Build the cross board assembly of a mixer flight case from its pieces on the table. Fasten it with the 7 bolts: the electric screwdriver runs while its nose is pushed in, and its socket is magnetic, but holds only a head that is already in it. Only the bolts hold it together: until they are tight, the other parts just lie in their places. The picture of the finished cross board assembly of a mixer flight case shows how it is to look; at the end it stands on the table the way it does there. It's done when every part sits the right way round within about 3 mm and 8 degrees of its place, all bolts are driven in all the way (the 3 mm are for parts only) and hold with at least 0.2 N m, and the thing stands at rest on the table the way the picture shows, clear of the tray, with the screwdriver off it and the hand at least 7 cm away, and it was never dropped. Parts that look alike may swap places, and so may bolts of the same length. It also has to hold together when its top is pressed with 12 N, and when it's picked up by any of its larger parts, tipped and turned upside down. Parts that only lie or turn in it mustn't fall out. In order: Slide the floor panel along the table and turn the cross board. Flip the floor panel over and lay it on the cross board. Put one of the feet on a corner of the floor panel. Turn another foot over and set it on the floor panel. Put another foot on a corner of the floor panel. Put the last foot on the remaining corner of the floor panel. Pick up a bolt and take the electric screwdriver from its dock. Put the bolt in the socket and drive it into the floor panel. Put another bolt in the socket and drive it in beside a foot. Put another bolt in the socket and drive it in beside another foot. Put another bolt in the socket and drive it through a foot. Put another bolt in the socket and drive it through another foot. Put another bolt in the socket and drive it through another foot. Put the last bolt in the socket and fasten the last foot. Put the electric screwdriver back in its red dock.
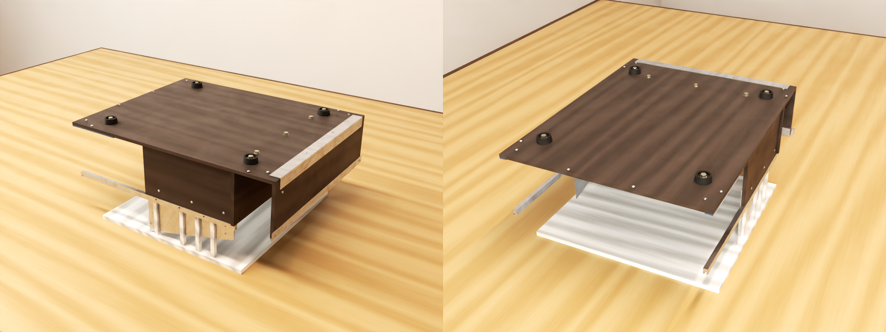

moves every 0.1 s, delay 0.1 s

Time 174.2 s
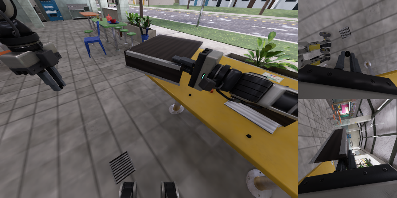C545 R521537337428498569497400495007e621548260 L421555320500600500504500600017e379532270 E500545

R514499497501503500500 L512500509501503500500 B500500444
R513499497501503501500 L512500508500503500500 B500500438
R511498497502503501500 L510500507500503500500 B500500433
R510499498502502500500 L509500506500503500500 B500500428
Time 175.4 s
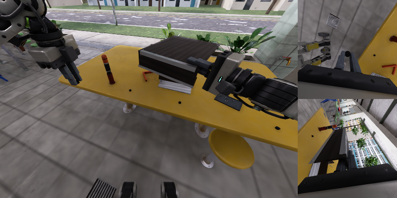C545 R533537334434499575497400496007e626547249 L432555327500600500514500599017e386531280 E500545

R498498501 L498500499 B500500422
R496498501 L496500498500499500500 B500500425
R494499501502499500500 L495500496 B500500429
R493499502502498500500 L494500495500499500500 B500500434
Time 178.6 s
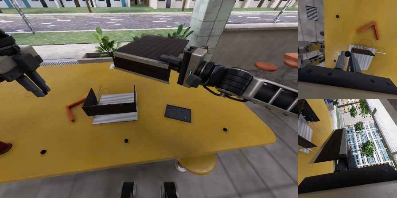C545 R509537338420499560497400495007e616549272 L411555311500600500493500600017e373530257 E500545

R498499500 L499500498 B545502541
R506499499502502501500 L504500504500502500500 B533501530
R515498497502504501500 L510499510500504500500 B517501516
R521498496502505500500 L515498514500505500500
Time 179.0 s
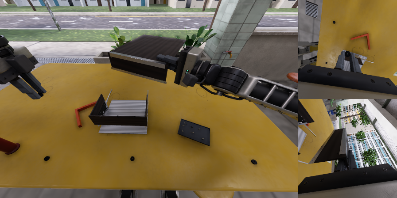C545 R507537338420499560498400495007e615549272 L411555310500600500493500600017e373530255 E500545

R520497495502505500500 L516499513500505500500
R515498496501503501500 L512499509501503500500
R508499500501501501500 L507500506
L502500503500501500500
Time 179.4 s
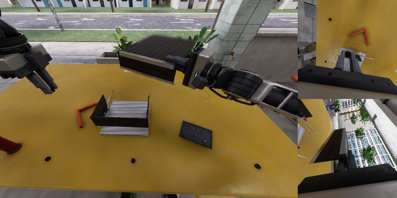C545 R515537337424499565497400495007e619549266 L416555316500600500499500600017e376531264 E500545

R500498500
R500499500501501500500
hold
hold
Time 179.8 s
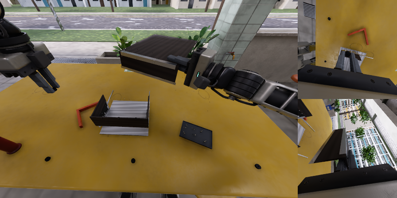C545 R516537338425499566497400495007e619549265 L417555317500600500500500600017e377531265 E500545

hold
R500499500
hold
hold
hold
hold
hold
R500499500
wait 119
R499499499 L499500500
R496500495501499500500 L492499501
R492502490501497500500 L483497503e496493491
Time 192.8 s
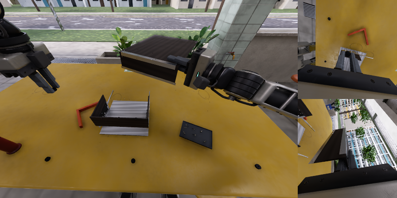C545 R516537337425499566497400495007e619549265 L417555317500600500500500600017e377531265 E500545

R488504485502496500500e497509500 L473495505e494489487
R485505481502495501500e496516500 L465495507
R482507476501493500500e494519500 L457498508
R479507472501492500500e492519499 L454500509
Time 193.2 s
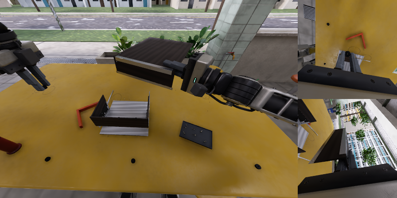C545 R511539331421499562497400495007e618552265 L406553319500600500500500600017e375528260 E500545

R476511468501491500500e490525498 L457503508
R475515467501490501500e488528496 L463504507
R477523469501489500500e488528493 L472504505
R479529472501489500500e489526491 L481503503
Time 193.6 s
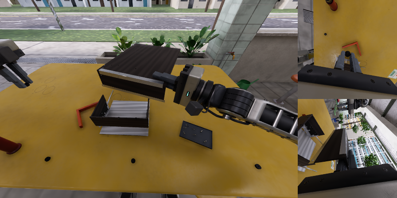C545 R501545318414499551498400494007e614562265 L388554322501600500500500600017e373528257 E500545

R480533475501490500500e491521491 L491501502
R481535476501490500500
R482533476501490500500
R483532478501491500500
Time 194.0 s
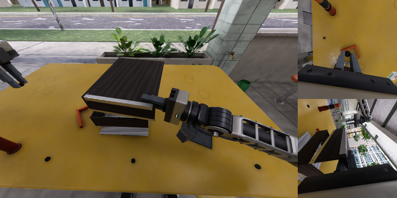C545 R493559307407499536498400494007e611570262 L383555323500600500500500600017e373528257 E500545

R486529484501493500500
R490528491500495500500
R494524498501496500500
R497520503
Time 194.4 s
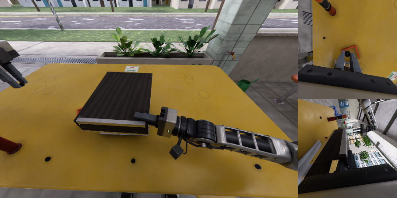C545 R486572300403500526498400494007e609571265 L383555323500600500500500600017e373528257 E500545

R500515505
R500510504500500501500
R500505502
hold
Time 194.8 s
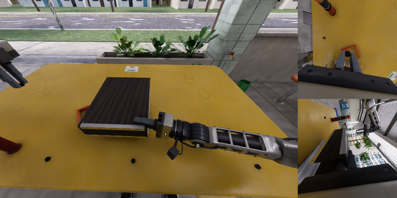C545 R486579301403500524498400494007e608570267 L383555323500600500500500600017e373528257 E500545

hold
hold
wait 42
R501502501
R502507502
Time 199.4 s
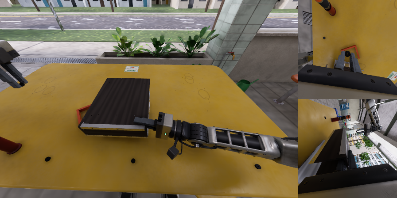C545 R486580301403500523498400494007e608570267 L383555323500600500500500600017e373528257 E500545

R502509503500500500500
R502508502
R501506501
R500505500e499499502
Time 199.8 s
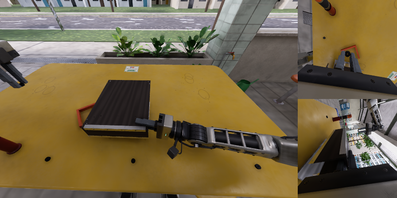C545 R487584302403501523498400495007e608569268 L383555323500600500500500600017e373528257 E500545

R499504500
R500504501
R500503500
hold
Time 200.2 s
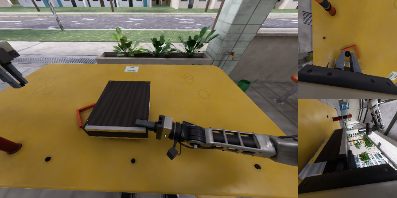C545 R486586302403500523499400494007e607569269 L383555323500600500500500600017e373528257 E500545

hold
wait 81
R500502500499500499521 L501500499
R500501500 L508500498
R501499500 L517499496
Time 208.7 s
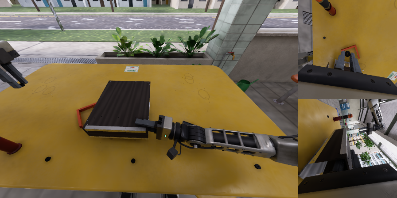C545 R486586302403501523498400495021e607569269 L383555323500600500500500600017e373528257 E500545

R508498499 L527498493
R515499496 L536498491
R522499494 L544501489
R526499493 L549504489
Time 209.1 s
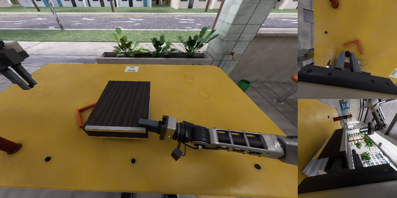C545 R491585301403501524498400495028e610566268 L396555320500600500500500600017e373528257 E500545

R528495494 L550509489
R528490496500501500504 L549514489
R531486501501503498500 L548520489e505502512
R536485508501506497500 L546524490
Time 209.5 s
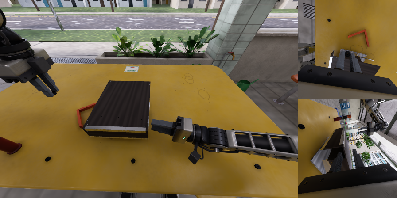C545 R503582299403501525497400495032e618557262 L418559315499600500500500600017e375529261 E500545

R542492516501510495500 L543527489
R547501521502513493500 L539528489
R550504522502514492500 L534526490
R550506519501514492505 L528523492
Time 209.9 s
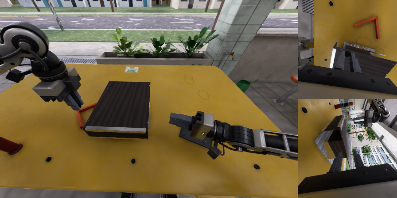C545 R522581306409509540487401494032e626545251 L436572310500600500500500600017e378533268 E500545

R542512515496513491500 L520518495
R532518511491512491496 L513512497e504502507
R527521508489511491500 L507506498
R526521506488511492500
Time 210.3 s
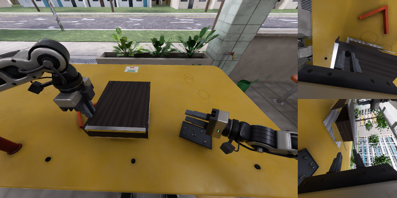C545 R539586312420525555474404505034e629536241 L443578308500600500500500600017e381534273 E500545

R527520504487511492500
R528521502487511492500
R529519500487511492500
R529519498487511492500
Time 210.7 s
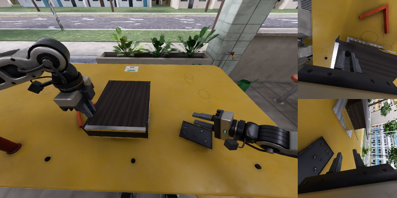C545 R551594314433544560466410528034e629533236 L444577308500600500500500600017e381534273 E500545

R530518497487511492500
R531518495487511493500
R531517492487511493500
R530516489487511493500
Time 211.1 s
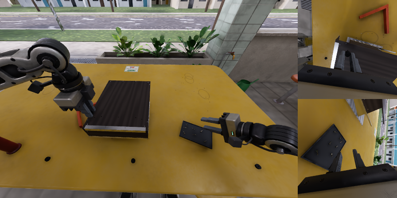C545 R564602312449563559463422551034e629529232 L444577308500600500500500600017e381534273 E500545

R530515487486510493500
R531514484486510493500
R530513482486511494500
R528511482486511494500
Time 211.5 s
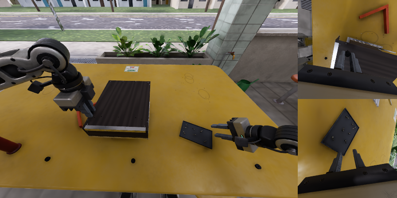C545 R577609306466579551465438571034e629525229 L444577308500600500500500600017e381534273 E500545

R527510480486511494500
R526509478486511494500
R526507476486511494500
R526505475486510494500
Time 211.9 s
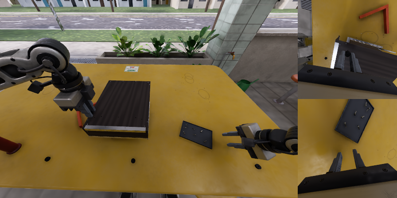C545 R588613297480590538474458587034e628521225 L444577308500600500500500600017e381534273 E500545

R525503473486510495500
R524502472485511495500
R522500472486511495500
R520498472486510495500
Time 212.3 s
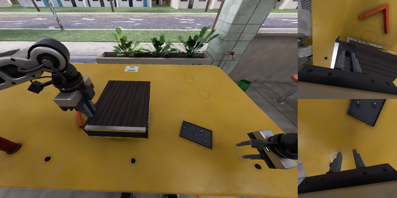C545 R599614285492598520486479597034e627517222 L444577308500600500500500600017e381534273 E500545

R516497473488508496500
R513497477490507497500
R509498483492505498500
R507499489494504498500
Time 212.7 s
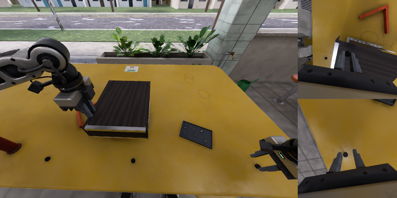C545 R606613274499600504498496600034e626513220 L444577308500600500500500600017e381534273 E500545

R503499494
hold
hold
hold
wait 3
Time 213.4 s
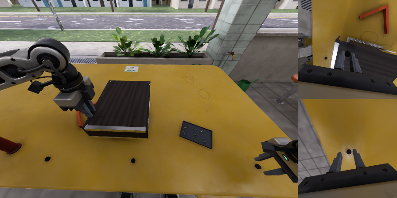C545 R607612272500600500500500600034e626512219 L444577308500600500500500600017e381534273 E500545

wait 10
R501501501 L500501500
R503507502 L501506500
R505512502 L501511501
R505513502 L502513501
R502512502 L501512501
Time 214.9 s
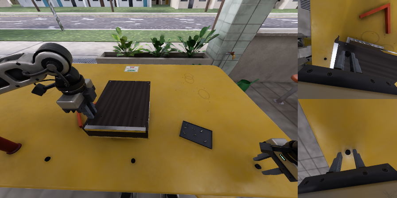C545 R608616273500600500500500600034e626513221 L444581308500600500500500600017e381535273 E500545

R501511501 L501509500
R501509500 L500505500
L500502500
R500503500 L500501500
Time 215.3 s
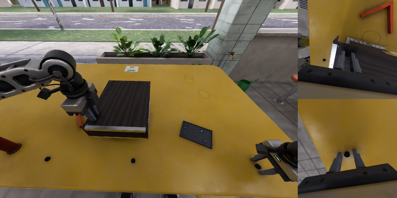C545 R609619273500600500500500600033e627516223 L444584308500600500500500600017e382537273 E500545

hold
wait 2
R500501499
R500498499500500500496
R500497499
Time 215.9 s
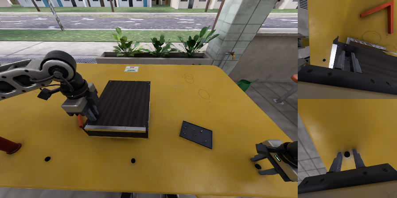C545 R609619273500600500500500600033e627516223 L444584308500600500500500600017e382537273 E500545

R500497500500500500496
hold
R500500501500500500496
hold
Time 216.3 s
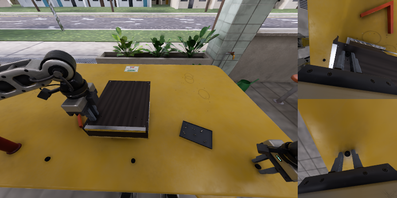C545 R609619273500600500500500600022e627515223 L444584308500600500500500600017e382537273 E500545

R500500500500500500496
hold
R500500500500500500496
hold
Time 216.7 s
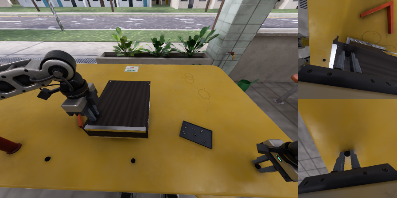C545 R609619273500600500500500600017e627515223 L444584308500600500500500600017e382537273 E500545

R500500500500500500496
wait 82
R500498500
R500493500
R501487500
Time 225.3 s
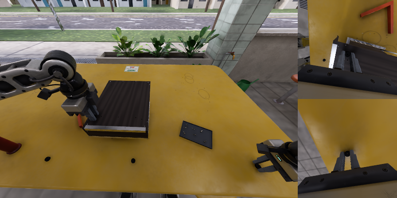C545 R609618273500600500500500600017e627515223 L444584308500600500500500600017e382537273 E500545

R501485500
R500487500
hold
hold
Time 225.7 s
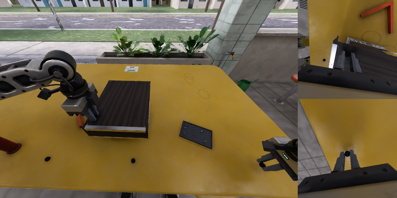C545 R609613273500600500500500600017e626512220 L444584308500600500500500600017e382537273 E500545

R500500500
hold
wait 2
Re500507493
Re501512490
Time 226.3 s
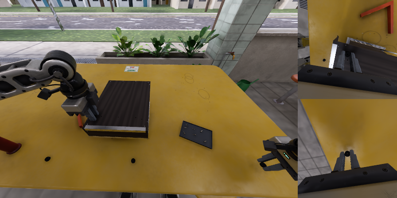C545 R609612273500600500500500600017e626512220 L444584308500600500500500600017e382537273 E500545

Re501512490
Re501511491
Re500512491
Re500512491
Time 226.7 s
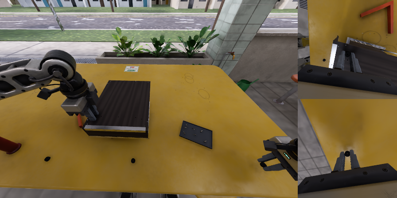C545 R609612273500600500500500600017e626517216 L444584308500600500500500600017e382537273 E500545

Re500512491
Re500512492
Re499512492
Le500499500
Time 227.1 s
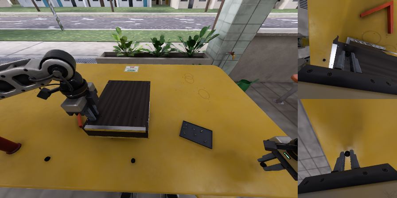C545 R609612273500600500500500600017e626522212 L444584308500600500500500600017e382537273 E500545

Re500505496
hold
hold
hold
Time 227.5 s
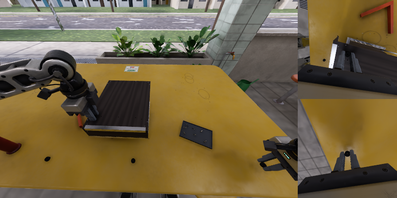C545 R609612273500600500500500600017e626525211 L444584308500600500500500600017e381537273 E500545

hold
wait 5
L500500500500500500516
R495506502500500503500
R488511505500500505500 L500499500
